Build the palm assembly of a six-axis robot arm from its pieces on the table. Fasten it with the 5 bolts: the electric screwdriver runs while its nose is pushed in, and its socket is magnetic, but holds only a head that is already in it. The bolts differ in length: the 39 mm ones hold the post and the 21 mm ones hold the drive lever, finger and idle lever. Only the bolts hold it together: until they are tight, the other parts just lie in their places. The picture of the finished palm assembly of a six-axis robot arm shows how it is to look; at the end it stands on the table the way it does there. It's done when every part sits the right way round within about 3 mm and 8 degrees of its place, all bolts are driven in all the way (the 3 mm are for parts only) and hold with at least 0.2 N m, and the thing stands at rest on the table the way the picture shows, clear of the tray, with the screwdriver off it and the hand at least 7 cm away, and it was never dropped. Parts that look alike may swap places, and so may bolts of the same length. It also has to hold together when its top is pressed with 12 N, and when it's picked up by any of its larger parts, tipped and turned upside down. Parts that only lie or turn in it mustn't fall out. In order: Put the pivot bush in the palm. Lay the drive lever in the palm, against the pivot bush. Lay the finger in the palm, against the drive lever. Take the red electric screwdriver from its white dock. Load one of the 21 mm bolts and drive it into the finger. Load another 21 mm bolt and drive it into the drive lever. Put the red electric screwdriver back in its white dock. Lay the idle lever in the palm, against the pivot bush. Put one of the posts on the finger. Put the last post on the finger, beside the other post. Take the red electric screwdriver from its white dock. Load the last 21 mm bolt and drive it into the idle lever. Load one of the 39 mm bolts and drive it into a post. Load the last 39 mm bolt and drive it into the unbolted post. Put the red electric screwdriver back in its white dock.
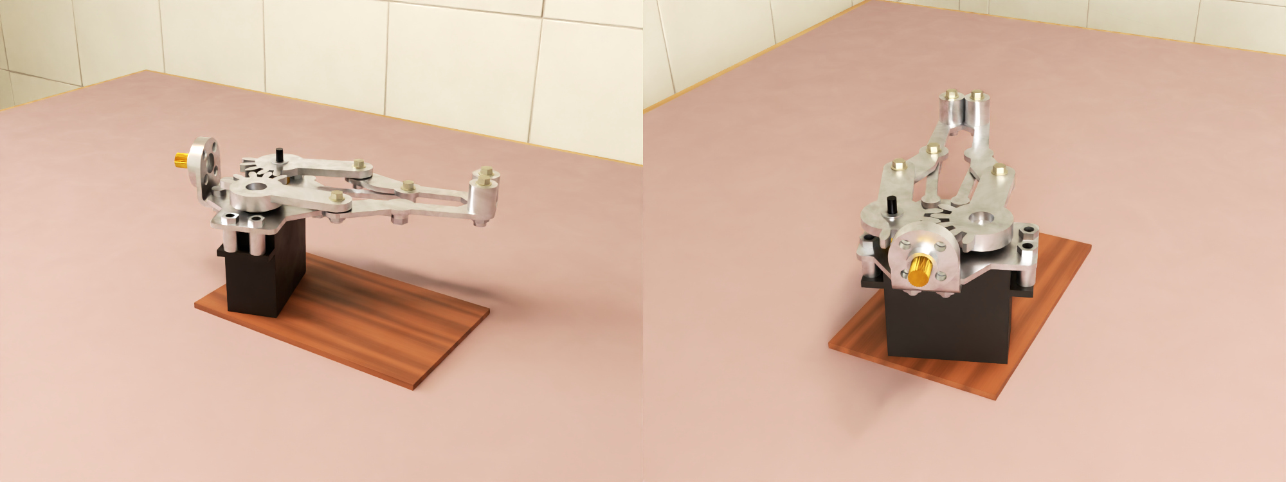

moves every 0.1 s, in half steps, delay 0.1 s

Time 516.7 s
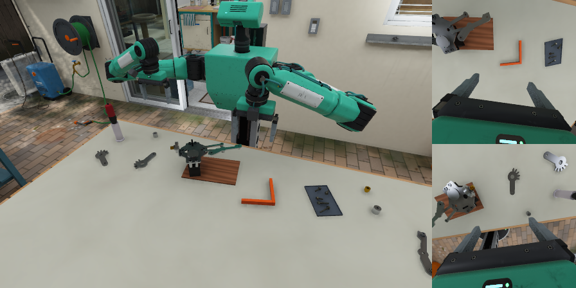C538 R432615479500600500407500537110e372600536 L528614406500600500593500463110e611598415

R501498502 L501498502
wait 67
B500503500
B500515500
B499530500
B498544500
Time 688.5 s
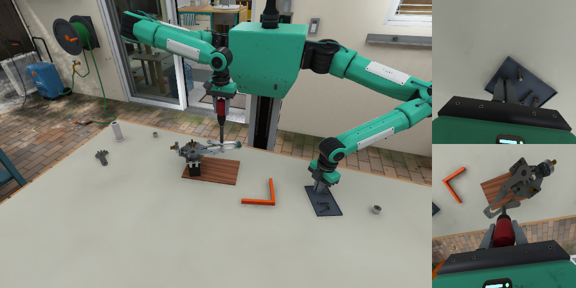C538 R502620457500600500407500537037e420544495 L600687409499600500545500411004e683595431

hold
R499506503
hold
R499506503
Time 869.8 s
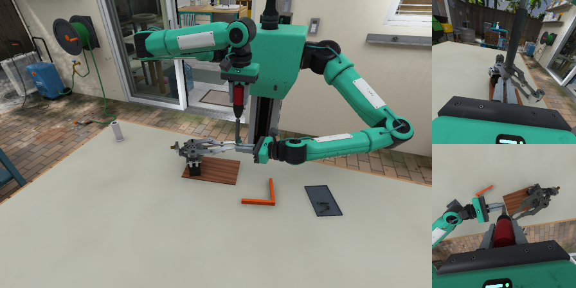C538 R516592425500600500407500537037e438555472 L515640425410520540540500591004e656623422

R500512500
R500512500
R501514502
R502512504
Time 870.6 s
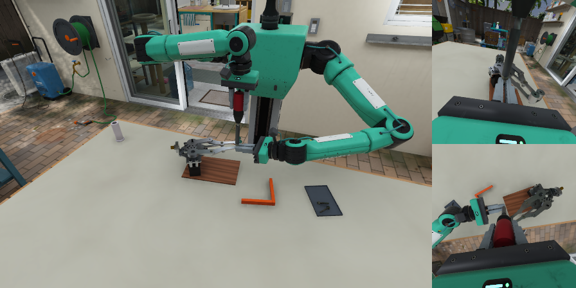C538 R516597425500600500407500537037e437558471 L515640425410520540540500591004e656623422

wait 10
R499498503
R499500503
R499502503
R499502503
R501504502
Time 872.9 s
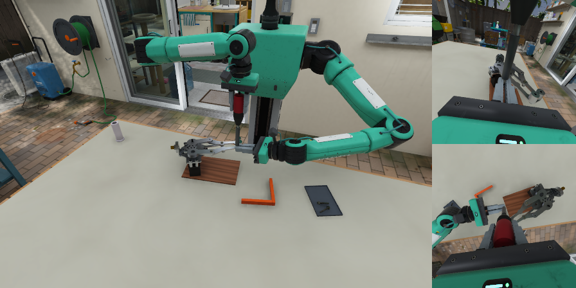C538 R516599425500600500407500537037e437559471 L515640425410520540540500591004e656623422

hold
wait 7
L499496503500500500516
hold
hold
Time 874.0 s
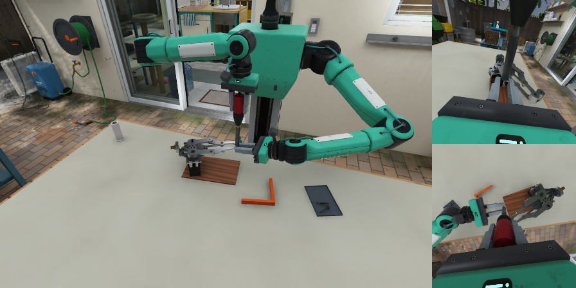C538 R516600425500600500407499537037e437559471 L515640425410520540540500592020e656622422

hold
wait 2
L503498501
L508498499
L517498495
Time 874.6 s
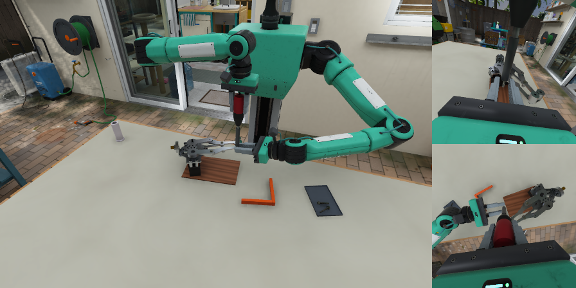C538 R516600425500600500407500537037e437560471 L516640425410520540540500591020e656623422

L531500491500500496500
R498496505 L544504485500500489500
R491496515 L557514480498498481500
R483498525 L566526476497496473491
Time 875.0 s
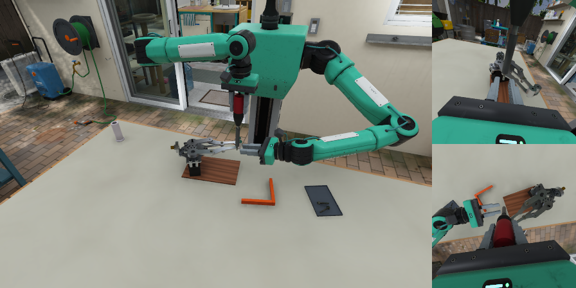C538 R516600425500600500407500537037e437560471 L522641423411523539540498592020e661620423

R472498536 L571536473493496464500e539434498
R463498549 L575542472493496459500
R451500563 L578546473494496457500
R446502572 L578548473494494457500
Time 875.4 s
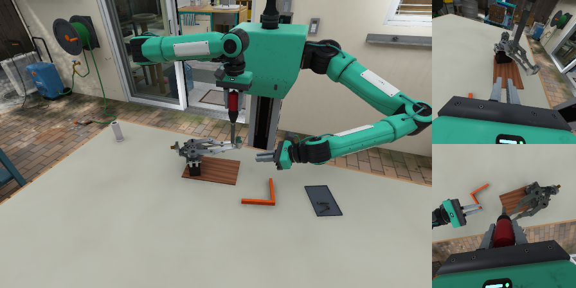C538 R511600432500600500407500537037e431560476 L537648417418545536536493593011e670607424

R443500573e442506562 L577546471491492456500
R441500574 L579546470491492456500
R443498573 L579546472490492456500
R447502569 L581546471490490458500
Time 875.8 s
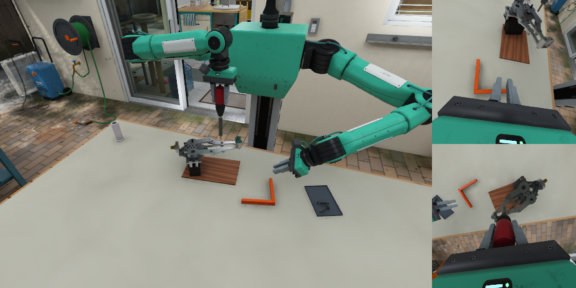C538 R499601446500600500407500537037e418562489 L554659410435570529528487595011e675598425

R456508559 L582544468490488458500
R467516545 L584542468488488457500e504478498
R478522529e480514535 L584542468488490457500
R486526519 L582540468487490460500
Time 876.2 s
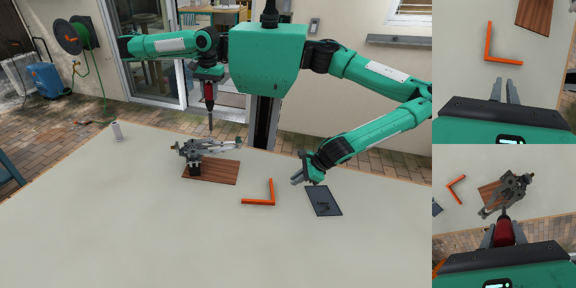C538 R490604459500600500407500537037e410565502 L571669403457589518516487598011e678593426

R494526511 L584540468486488458500
R501522506 L580536469485488461500
R501514502 L571532473487488466500
R501508502 L557524480490490472500
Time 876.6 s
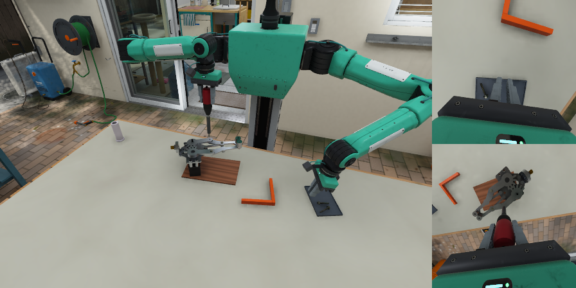C538 R488610461500600500407500537037e408568505 L589677396484598507504494600011e679591426

L540518487491494480500e490496493
L525510491494498487500
hold
L503500503499500498500
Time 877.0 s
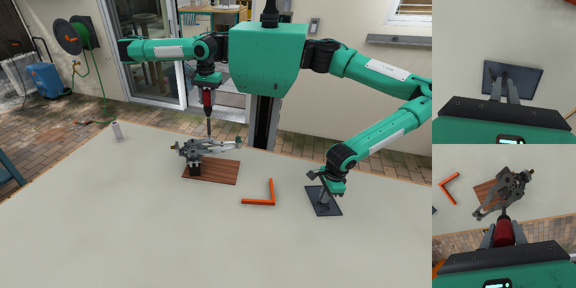C538 R488611461500600500407500537037e408568505 L598681392499600500499500600011e678590426

hold
hold
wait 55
R499498503 L499500503
R500500504 L499506503
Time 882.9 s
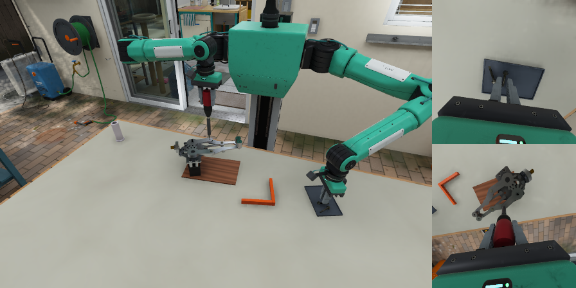C538 R488611461500600500407500537037e408568505 L599682392500600500499500600011e678591426

R502500504 L500512504
R502500504 L500514504
R502500504 L499516503
L499516503500502500500
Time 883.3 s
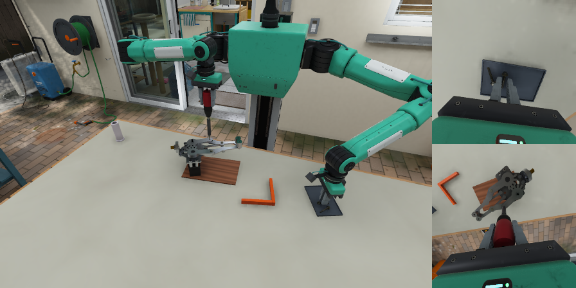C538 R488612461500600500407500537037e408568505 L599684392500600500499500600011e678592426

L499512503
L499508503
hold
hold
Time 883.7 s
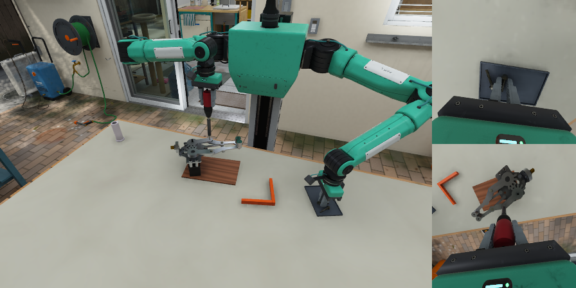C538 R488612461500600500407500537037e408569505 L599687393500600501500499600011e677593425

L501498502500500500488
hold
hold
hold
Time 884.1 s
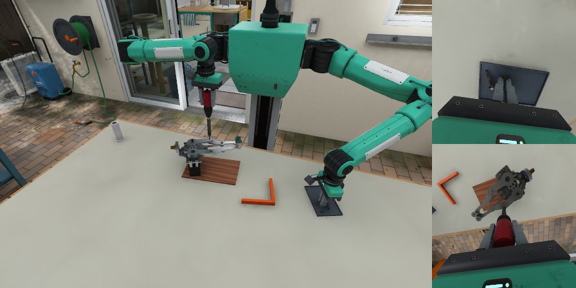C538 R488612461500600500407500537037e408569505 L599687393500600501500499600004e677593425

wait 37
R500500504
hold
R501502502
R501502502
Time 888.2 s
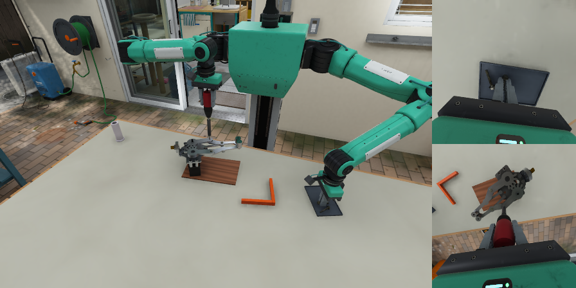C538 R488613461500600500407500537037e408569505 L599687393500600501500499600004e677593425

hold
R501500502
hold
hold
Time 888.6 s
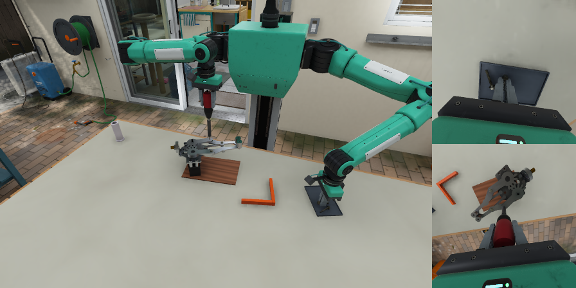C538 R488614461500600500407500537037e408569505 L599687393500600501500499600004e677593425

R500496504
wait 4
R501498502
hold
R500498500
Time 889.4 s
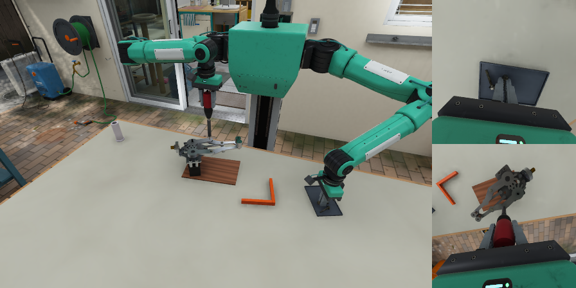C538 R488614461500600500407500537037e408570505 L599687393500600501500499600004e677593425

hold
hold
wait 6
R501502502
R501506502
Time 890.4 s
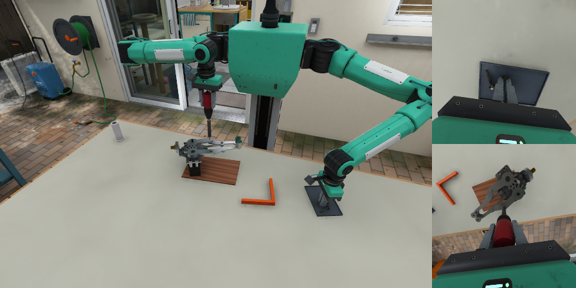C538 R488614461500600500407500537037e408570505 L599687393500600501500499600004e677593425

R500508504
R500506504
R499506503
R501506502
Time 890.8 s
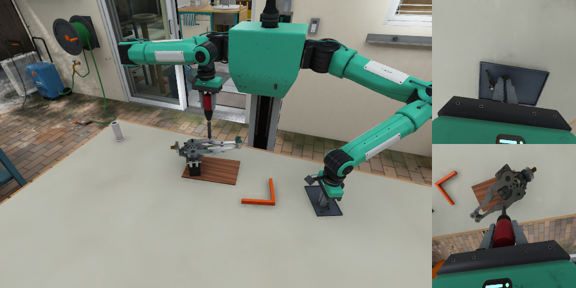C538 R488616461500600500407500537037e407571505 L599687393500600501500499600004e677593425

R501508502
R501508502
R499508503
hold
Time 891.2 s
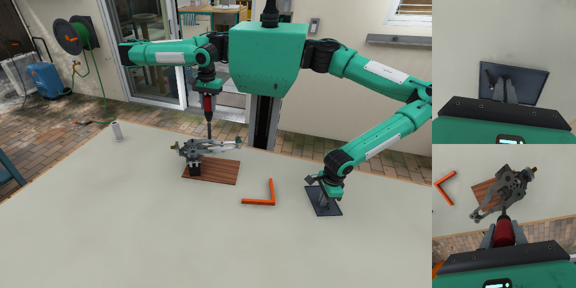C538 R489617461499600500407499537037e408572505 L599687393500600501500499600004e677593425

hold
hold
hold
hold
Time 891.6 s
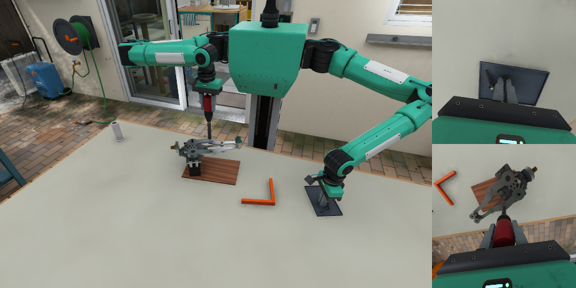C538 R488617461500600500407500537037e407572505 L599687393500600501500499600004e677593425

R501506502
hold
R499506503
hold
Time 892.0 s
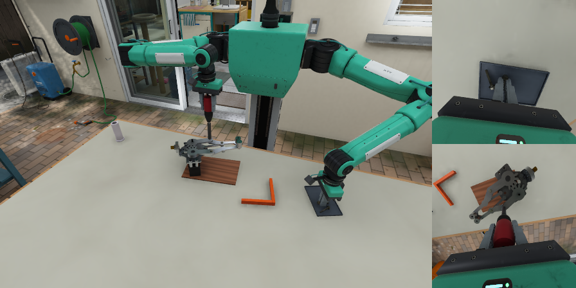C538 R488618461499600500407499537037e408572505 L599687393500600501500499600004e677593425

R499506503
hold
R501506502
hold
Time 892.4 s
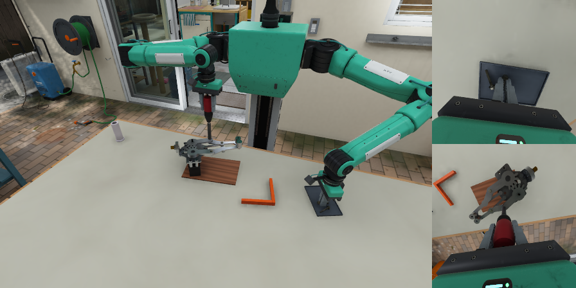C538 R488618461500600500407500537037e407572505 L599687393500600501500499600004e677593425

R499506503
R500508504
hold
hold
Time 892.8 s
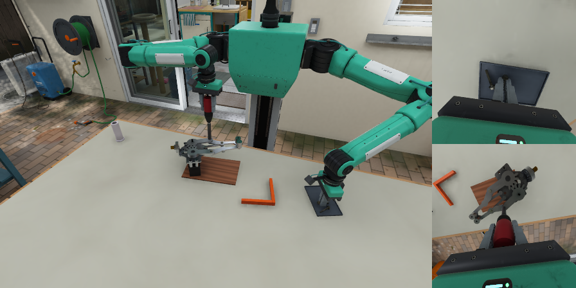C538 R488618461500600500407500537037e407572505 L599687393500600501500499600004e677593425

hold
hold
R501506502
hold
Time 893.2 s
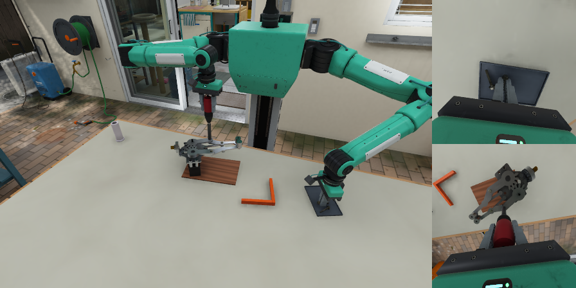C538 R488619461499600500407500537037e407572505 L599687393500600501500499600004e677593425

hold
hold
hold
hold
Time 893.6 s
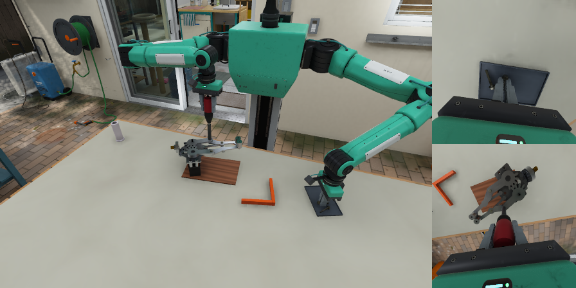C538 R489619461499600500407499537037e408572505 L599687393500600501500499600004e677593425

R499508503
R499506503
hold
R501506502
